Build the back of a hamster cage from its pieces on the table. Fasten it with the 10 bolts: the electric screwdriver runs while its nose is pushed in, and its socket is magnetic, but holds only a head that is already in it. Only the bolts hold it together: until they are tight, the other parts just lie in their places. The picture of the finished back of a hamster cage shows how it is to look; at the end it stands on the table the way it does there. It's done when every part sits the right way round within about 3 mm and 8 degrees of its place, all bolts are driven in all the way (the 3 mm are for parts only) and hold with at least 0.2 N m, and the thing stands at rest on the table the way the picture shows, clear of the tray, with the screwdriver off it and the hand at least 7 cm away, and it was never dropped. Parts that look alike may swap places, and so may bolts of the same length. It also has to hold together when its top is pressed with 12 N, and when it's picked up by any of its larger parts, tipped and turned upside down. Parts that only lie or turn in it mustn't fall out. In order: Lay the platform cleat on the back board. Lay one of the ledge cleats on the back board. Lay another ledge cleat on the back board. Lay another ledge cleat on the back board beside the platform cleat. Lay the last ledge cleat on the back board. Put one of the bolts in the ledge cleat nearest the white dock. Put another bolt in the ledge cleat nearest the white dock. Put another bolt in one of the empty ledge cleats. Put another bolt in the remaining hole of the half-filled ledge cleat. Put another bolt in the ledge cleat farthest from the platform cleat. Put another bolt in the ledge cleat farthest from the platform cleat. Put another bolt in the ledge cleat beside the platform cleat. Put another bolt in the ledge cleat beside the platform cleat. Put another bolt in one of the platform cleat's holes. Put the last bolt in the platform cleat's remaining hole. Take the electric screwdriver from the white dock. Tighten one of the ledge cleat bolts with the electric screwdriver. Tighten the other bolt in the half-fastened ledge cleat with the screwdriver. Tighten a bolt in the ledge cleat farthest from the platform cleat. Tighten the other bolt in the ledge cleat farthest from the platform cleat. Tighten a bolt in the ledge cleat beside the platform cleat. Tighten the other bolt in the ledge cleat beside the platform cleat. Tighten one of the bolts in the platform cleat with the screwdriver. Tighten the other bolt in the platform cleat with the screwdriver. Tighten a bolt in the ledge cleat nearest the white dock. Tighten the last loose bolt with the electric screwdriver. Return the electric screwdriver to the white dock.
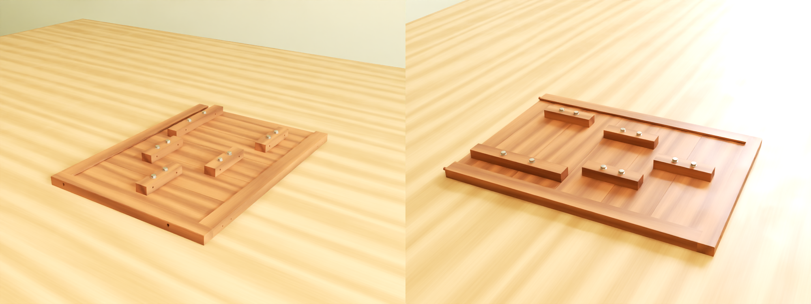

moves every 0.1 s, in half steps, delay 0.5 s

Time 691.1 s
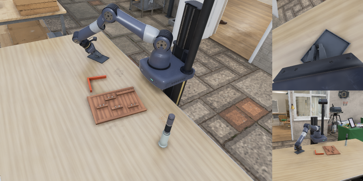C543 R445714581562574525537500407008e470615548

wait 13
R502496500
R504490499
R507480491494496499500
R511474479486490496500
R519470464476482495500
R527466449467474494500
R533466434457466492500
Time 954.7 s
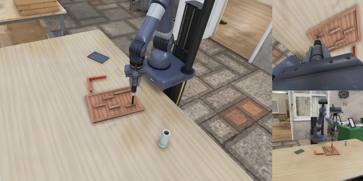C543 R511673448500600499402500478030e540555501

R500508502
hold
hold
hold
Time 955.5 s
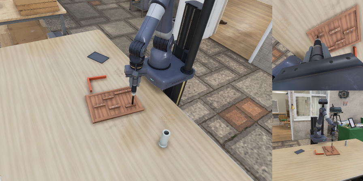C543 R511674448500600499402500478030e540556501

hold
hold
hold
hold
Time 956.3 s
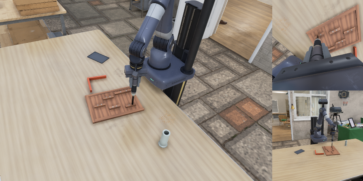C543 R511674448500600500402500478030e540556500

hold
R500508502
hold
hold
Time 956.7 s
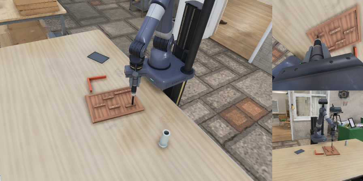C543 R511674448500600499402500478030e540556500

hold
hold
hold
hold
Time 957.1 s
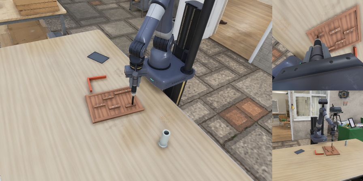C543 R511674448500600499403500478030e540556500

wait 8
R500506500
R503502494503500504500
R508498487511500508500
R515498478517500512500
R520502470522500515500
R525508465528500518500
R525512461528500520500
R525514463526500518500
R523514467522500515500
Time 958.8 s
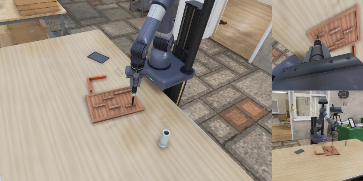C543 R512673446498600504403499478030e540556498

R518512474517500512500
R512506483509500507500
R505496491
R500486498496500497500
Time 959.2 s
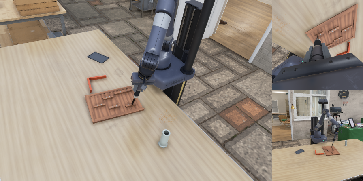C543 R517675438483595527403489476030e543563481

R497474508491500493500
R494466511485498490500
R492458513480500487500
R497458510480500487500
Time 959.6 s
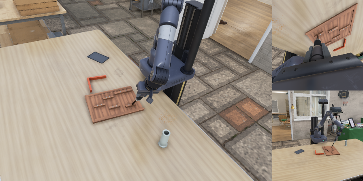C543 R520677433475589538405484475030e545568473

R502468500485500490500
R510478487493500495500
R518478472494500497500
R525470461492500497500
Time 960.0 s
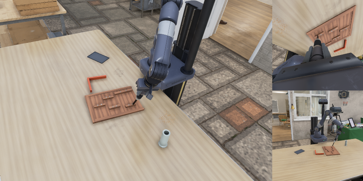C543 R520673434479593532404487475030e545564479

R535460450489500492500
R540452439487500490500
R545446433485500490500
R548446430485500490500
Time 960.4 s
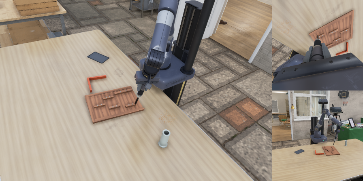C543 R520666433486597521403491477030e545560487

R548448428485500492500
R546458429487500492500
R546468429489500492500
R545480431493500495500
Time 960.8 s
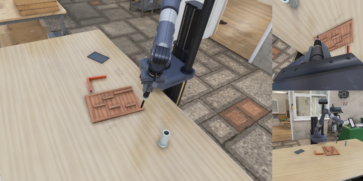C543 R529657420492599513403495477030e547560487

R545492435494500497500
R540502441496500497500
R533506452
R525508463
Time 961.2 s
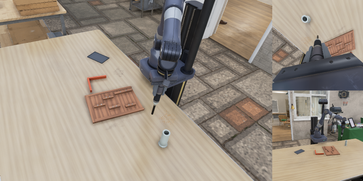C543 R538648406497600504403498478030e549561484

R517504476
R510500487
R504498497
hold
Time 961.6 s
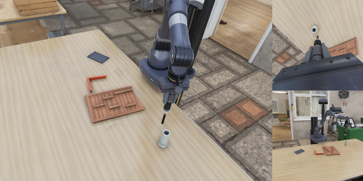C543 R547646392500600500403500478030e551567474

R500498502
hold
hold
hold
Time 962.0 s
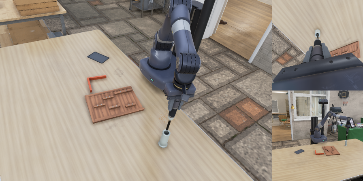C543 R552648385500600500403500478030e553571469

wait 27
R500498502
R500502502
R499510504
R499518504
R500522502498502500500
R500526502
R499530504500500500500
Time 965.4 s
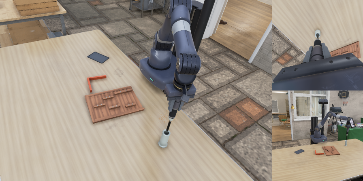C543 R552648385500600499403500478030e553571468

R499536504
R500544502
R500548502
R500546502
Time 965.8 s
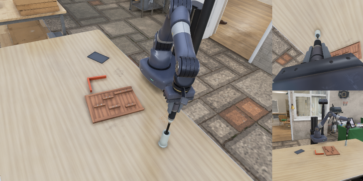C543 R552652385500600499402500478030e553571468

R499542504
R500532502
R500526502
R500520502
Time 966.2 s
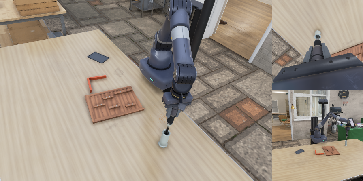C543 R552661385500600499402500478030e553573465

R500516502
R500514502
R500510502
R500506502
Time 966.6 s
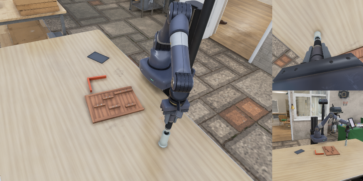C543 R552671385500600499402500478030e553576462

R499502504
R499500504
hold
hold
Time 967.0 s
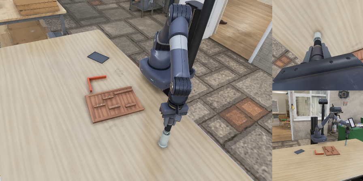C543 R552675385500600499402500478030e553577461

hold
hold
hold
hold
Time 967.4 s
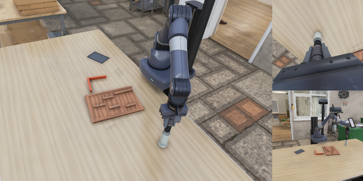C543 R552676385501600499402501478030e553578461

R500500502500500500520
hold
hold
R500498502
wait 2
R500496502
R500490502
R500480502500500500503
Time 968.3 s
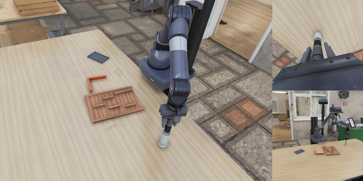C543 R552677385501600499402501478050e553578461

R500466502
R500452502500500500503
R500436502
R500426502
R500420502
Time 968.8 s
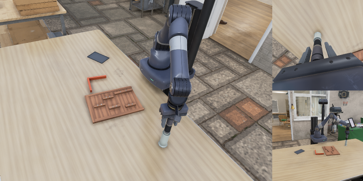C543 R552675385501600499402501478053e553577461

R500422502500500500504
R500428502
R499446504
R500462502
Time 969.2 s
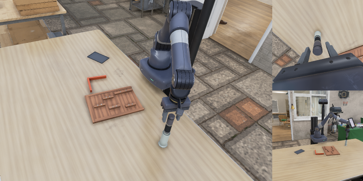C543 R552664385501600499402501478056e553574464

R500476502
hold
hold
hold
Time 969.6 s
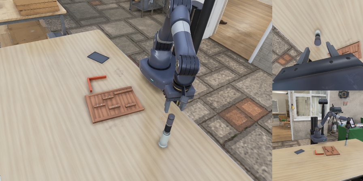C543 R552648385501600499402500478060e553571468

hold
hold
hold
hold
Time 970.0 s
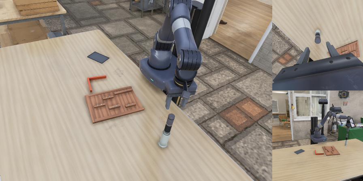C543 R552644385501600499402501478060e553570469

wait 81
R500498502500506500500
R500498502500512500500
R500498502500524502500
R500498502500534502500
R500498502500546500500
R497498504500556500500
R497498504498562500500
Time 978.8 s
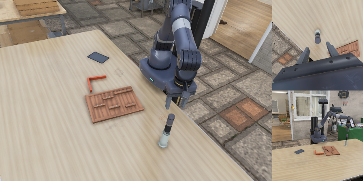C543 R552644385501600499402501480060e553570469

R500498502498560500500
R500498502500552500500
R500500502500542500500
R500500502500532500500
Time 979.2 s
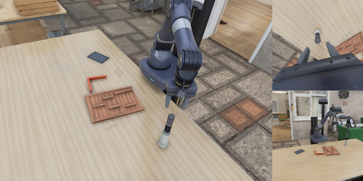C543 R552644385500600500401500510060e553570469

R502498502500520500500
R502498502500510500500
hold
hold
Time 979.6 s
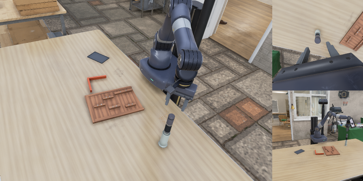C543 R551644385499600499411500546060e553570469

hold
hold
hold
hold
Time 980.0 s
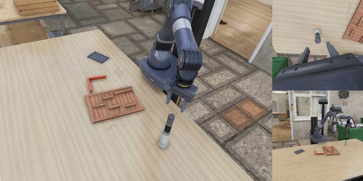C543 R552644385499600500421500561060e553570469

hold
hold
hold
hold
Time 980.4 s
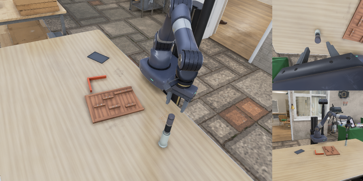C543 R552644385499600500421500561060e553570469

hold
hold
hold
hold
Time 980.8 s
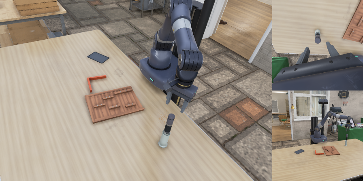C543 R552644385499600500421500561060e553570469

done
